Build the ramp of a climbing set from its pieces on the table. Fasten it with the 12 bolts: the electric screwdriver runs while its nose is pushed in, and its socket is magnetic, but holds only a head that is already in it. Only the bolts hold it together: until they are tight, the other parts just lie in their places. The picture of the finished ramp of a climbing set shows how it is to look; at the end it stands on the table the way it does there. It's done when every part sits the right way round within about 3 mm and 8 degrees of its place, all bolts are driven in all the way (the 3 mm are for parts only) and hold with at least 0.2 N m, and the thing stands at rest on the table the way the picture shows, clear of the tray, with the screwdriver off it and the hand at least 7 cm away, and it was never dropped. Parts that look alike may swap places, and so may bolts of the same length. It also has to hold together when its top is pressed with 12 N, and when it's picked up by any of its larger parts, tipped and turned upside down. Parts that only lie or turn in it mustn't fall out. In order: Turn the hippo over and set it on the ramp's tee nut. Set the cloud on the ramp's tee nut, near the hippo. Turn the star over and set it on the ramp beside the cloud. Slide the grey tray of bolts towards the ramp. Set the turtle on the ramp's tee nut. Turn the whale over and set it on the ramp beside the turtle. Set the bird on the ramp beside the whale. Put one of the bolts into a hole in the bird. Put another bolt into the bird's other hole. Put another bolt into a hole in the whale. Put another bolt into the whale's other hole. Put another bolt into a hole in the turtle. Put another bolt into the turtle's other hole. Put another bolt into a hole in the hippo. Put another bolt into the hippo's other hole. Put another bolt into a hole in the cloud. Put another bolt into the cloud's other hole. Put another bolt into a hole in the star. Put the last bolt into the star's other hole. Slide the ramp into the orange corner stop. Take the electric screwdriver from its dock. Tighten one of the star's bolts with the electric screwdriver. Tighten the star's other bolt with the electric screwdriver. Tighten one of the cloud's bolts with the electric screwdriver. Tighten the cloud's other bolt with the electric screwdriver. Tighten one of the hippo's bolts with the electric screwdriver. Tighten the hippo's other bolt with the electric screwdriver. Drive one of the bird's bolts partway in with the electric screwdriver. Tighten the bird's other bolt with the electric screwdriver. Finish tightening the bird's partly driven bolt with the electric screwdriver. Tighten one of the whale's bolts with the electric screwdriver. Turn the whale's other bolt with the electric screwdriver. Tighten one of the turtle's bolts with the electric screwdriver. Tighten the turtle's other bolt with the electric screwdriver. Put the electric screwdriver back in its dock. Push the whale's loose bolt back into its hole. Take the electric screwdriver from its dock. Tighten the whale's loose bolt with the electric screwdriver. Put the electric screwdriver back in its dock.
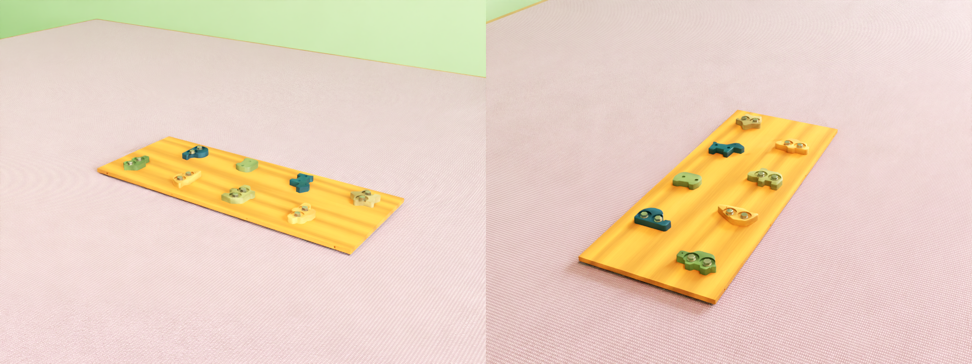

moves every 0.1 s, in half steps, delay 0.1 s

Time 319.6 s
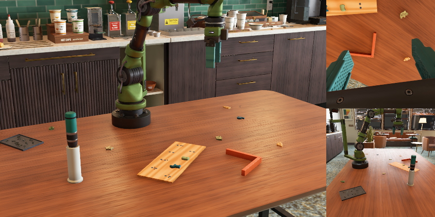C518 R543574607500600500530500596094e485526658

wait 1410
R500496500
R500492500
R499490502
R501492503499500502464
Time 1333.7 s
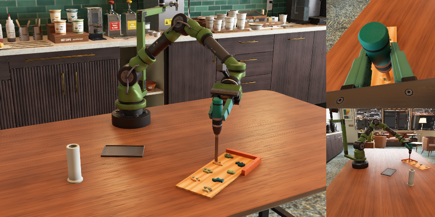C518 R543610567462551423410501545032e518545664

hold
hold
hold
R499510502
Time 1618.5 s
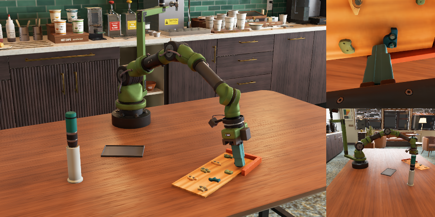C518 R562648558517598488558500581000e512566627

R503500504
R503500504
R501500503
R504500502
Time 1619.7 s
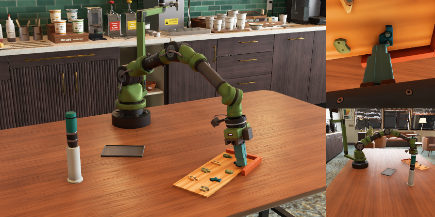C518 R564648560517598488558500581000e513566627

R501500503502500501500
hold
hold
hold
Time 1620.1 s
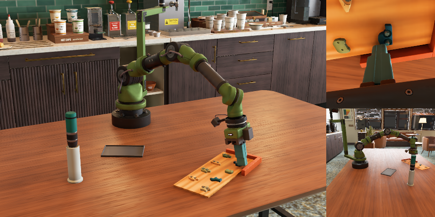C518 R565648560516598489558499581000e513566627

hold
hold
hold
Re490498493
hold
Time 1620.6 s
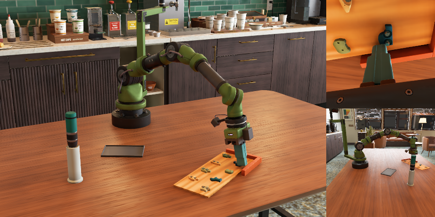C518 R565648560516598489558499581000e513566627

hold
hold
hold
hold
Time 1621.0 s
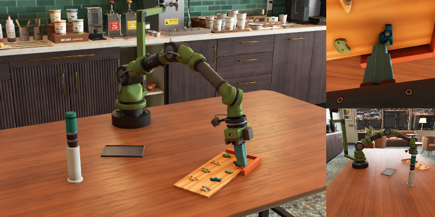C518 R565648560516598489558499581000e512566626

hold
hold
hold
hold
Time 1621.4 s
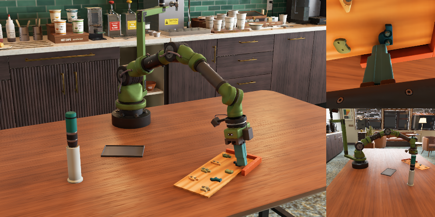C518 R565648560516598489558499581000e512566626

hold
hold
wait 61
R499500497
R497500496498500499500
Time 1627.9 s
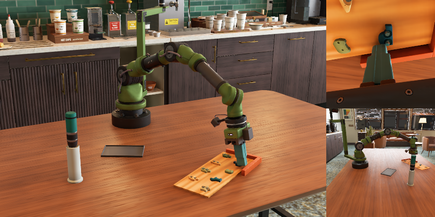C518 R565648560517598489558499581000e512566626

R495500497
R496500500
R495500502
R493500505
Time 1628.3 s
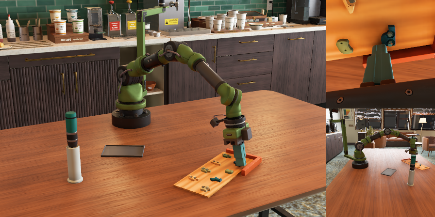C518 R563648560517598488558500581000e511565626

R494500504
R498500504
hold
R503500504
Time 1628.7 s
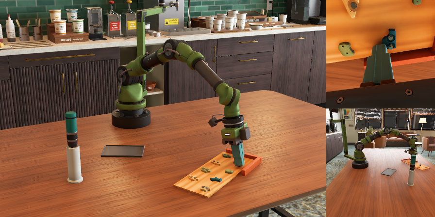C518 R563648560517598488558500581000e511564627

hold
R502500501
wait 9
R501500503
hold
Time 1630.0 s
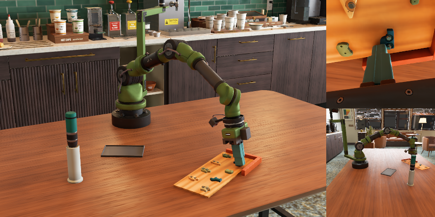C518 R563648561517598488558500581000e511564627

hold
R501500503
hold
hold
